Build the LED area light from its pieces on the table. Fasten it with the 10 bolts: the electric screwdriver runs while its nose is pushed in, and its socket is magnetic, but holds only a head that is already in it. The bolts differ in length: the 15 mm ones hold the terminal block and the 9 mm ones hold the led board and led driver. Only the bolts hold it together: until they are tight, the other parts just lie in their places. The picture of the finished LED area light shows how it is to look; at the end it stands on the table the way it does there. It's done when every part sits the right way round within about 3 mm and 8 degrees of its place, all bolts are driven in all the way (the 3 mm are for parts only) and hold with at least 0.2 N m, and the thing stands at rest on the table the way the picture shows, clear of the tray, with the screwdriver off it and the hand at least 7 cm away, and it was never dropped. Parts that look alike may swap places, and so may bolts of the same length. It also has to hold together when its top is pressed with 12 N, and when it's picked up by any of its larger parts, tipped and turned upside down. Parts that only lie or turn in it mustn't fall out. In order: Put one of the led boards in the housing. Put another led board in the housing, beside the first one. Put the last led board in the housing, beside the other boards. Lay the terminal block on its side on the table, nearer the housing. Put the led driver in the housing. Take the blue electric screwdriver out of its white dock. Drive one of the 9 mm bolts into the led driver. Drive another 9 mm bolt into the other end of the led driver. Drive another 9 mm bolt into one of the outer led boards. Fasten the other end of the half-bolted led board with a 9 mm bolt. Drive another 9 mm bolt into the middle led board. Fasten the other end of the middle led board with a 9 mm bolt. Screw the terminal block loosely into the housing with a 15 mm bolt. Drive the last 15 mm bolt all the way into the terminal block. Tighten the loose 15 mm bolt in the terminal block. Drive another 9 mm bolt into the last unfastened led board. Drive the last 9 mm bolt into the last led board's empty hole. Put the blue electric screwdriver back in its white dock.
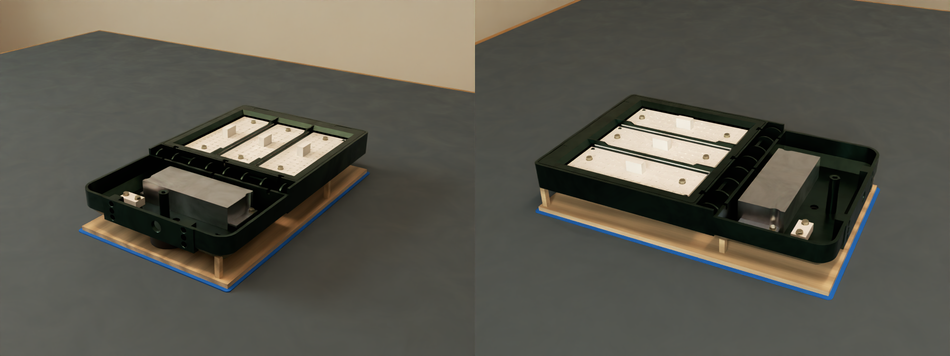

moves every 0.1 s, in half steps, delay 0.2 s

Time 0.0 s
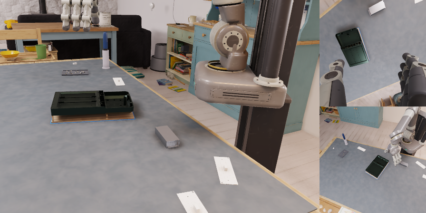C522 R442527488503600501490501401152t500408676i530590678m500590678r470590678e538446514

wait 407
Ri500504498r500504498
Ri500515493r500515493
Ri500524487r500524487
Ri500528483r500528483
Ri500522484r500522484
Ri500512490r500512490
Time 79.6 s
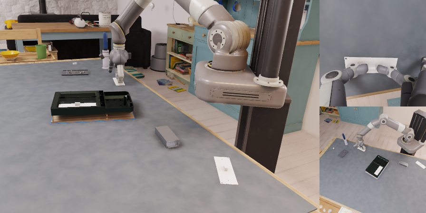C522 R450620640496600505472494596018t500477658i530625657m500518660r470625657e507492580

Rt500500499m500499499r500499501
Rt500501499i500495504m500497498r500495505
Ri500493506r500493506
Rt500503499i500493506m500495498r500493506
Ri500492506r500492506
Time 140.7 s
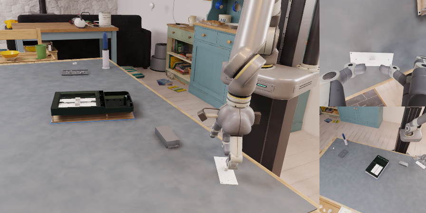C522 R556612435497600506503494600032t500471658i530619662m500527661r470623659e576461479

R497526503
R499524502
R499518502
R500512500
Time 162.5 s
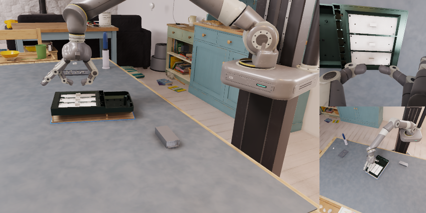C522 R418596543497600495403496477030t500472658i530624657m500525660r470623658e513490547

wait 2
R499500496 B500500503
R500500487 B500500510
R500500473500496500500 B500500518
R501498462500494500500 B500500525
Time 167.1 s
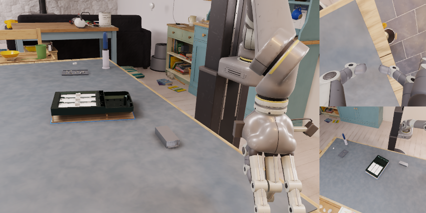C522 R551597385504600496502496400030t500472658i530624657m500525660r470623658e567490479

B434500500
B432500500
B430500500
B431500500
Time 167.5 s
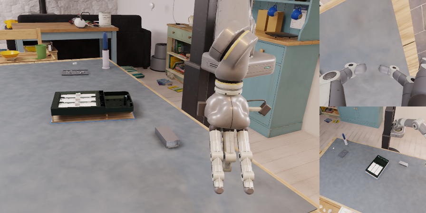C522 R535596410504600496502496400030t500472658i530624657m500525660r470623658e551490504

B432500500
B434500499
B437500499
B441500500
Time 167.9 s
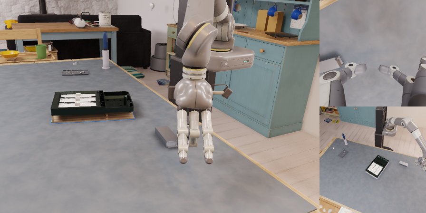C522 R519596436504600496502496400030t500472658i530624657m500525660r470623658e535490530

B447500500
B452500500
B458500500
B465500500
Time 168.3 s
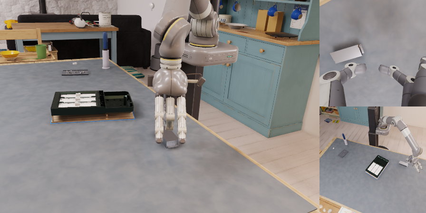C522 R506596456505600496502496400030t500472658i530624657m500525660r470623658e522490551

B473500500
B480500500
B488500500
B496500499
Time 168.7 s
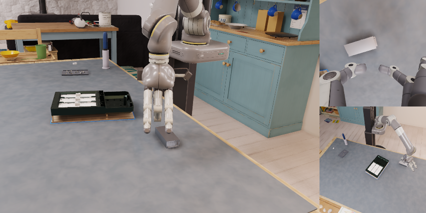C522 R499596467505600496502496400030t500472658i530624657m500525660r470623658e515490561

R498502501500502500500 B500500496
R488502502 B501500490
R475498506500504500500 B501500483
R467500508500506500500 B500500477
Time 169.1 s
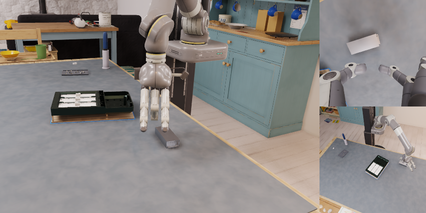C522 R495597469504600496500496400030t500472658i530624657m500525660r470623658e513490563

R467500510500506500500 B500500471
R466500512500506500500 B500500465
R464498513500506500500 B500500459
R469500514500504500500 B500500454
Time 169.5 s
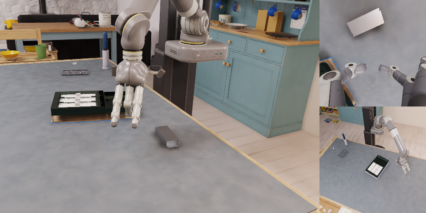C522 R472596476503600495487496401030t500472658i530624657m500525660r470623658e503490567

R471500513500504500500 B500500449
R473500514500504500500 B500500444
R474500516500504500500 B500500439
R477498515500504500500 B500500435
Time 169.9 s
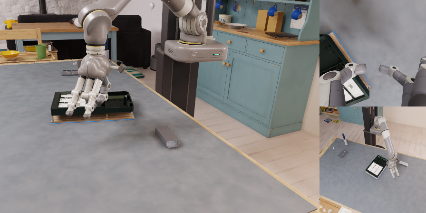C522 R439597492503600495468496405030t500472658i530624657m500525660r470623658e488491575

R479500515500504500500 B500500431
R481500514500504500500 B500500428
R484500515498504501500 B500500425
R488498514498504501500 B500500422
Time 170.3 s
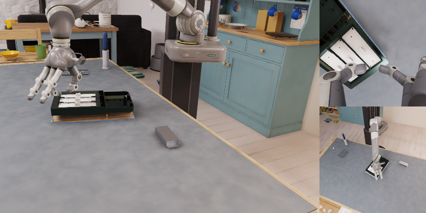C522 R403597521501600495446496416030t500472658i530624657m500525660r470623658e471491589

R490498514 B500500421
R493500511500502500500 B500500419
R495500510 B500500417
R497500509500502500500 B500500417
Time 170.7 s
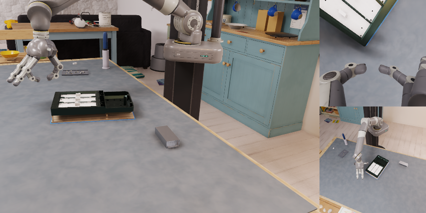C522 R373597561500600494426496433030t500472658i530624657m500525660r470623658e457491609

R498500507 B500500416
B500500417
B500500418
R501498496 B500500419
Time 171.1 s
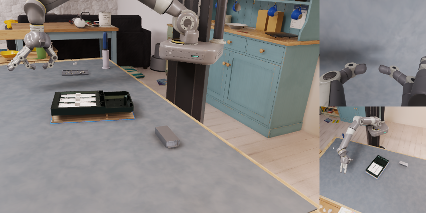C522 R355597608498600494411496455030t500472658i530624657m500525660r470623658e448491632

R500498494 B500500421
R501500491500498500500 B500500423
R501500489 B500500426
R500500485500498500500 B500500429
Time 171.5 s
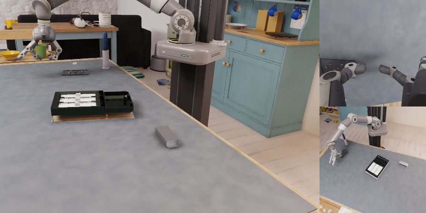C522 R350596653497600495403496478030t500472658i530624657m500525660r470623658e446491654

R499500484 B500500432
R499500482500496500500 B500500436
R497498478 B500500441
R497498476500496500500 B500500446
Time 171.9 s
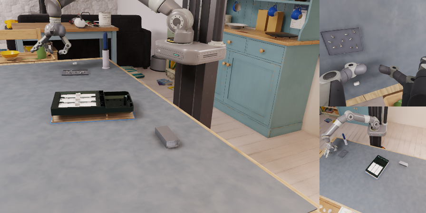C522 R353597689496600495400496497030t500472658i530624657m500525660r470623658e448491672

R494500473501496502500 B500500450
R492500475501496502500e499500496 B500500455
R492500473500496500500 B500500461
R491500469500496500500 B500500467
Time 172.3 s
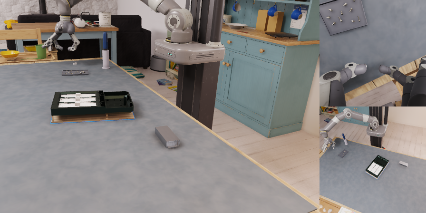C522 R359596712495600496401495510030t500472658i530624657m500525660r470623658e451491684

R490498467502494499500 B500500473
R490498467502494499500 B500500478
R488500468500494500500 B500500484
R486500467 B500500491
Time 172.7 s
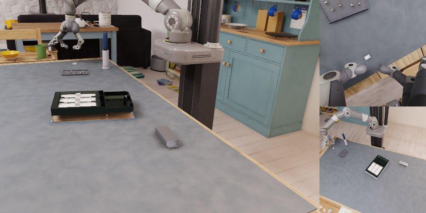C522 R363596721495600497401495514030t500472658i530624657m500525660r470623658e453490689

R485500465500494500500
R488500466500494500500
R492500475500496500500
R496500487
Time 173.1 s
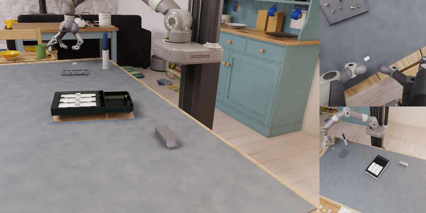C522 R361596717495600496401496512030t500472658i530624657m500525660r470623658e452490688

hold
R500500500
hold
hold
hold
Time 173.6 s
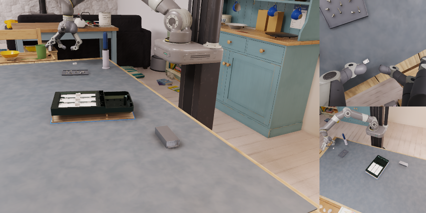C522 R360597715495600496401495511030t500472658i530624657m500525660r470623658e452490687

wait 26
Rt500499500m500501500
R502502501506494500500
R505506503513488500500t500498500m500502500
R509510503521482502500
R511514509528476504500t500498500m500502500
R514516510535472504500
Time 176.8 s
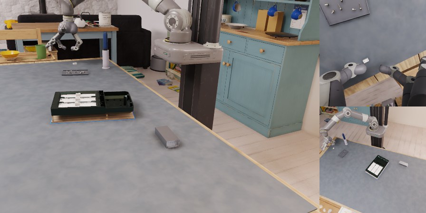C522 R361597716495600503400495504032t500471658i530624657m500527660r470623658e452487684

R518518511538468507500
R518520511538466509500
R519520513539466511500
R516526510535470512500
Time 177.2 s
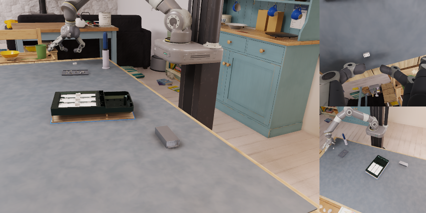C522 R364601718486596526402492480035t500470658i530624657m500528661r470623658e454480675

R514530506529474512500
R509534503517484507500
R502538501
R499528502502500501500
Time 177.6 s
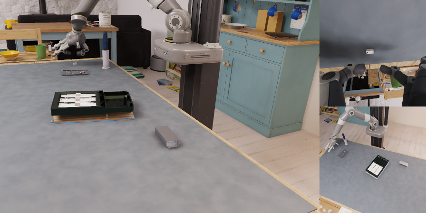C522 R366607720471586542410490457035t500470658i530624657m500528661r470623658e451479661

hold
hold
hold
hold
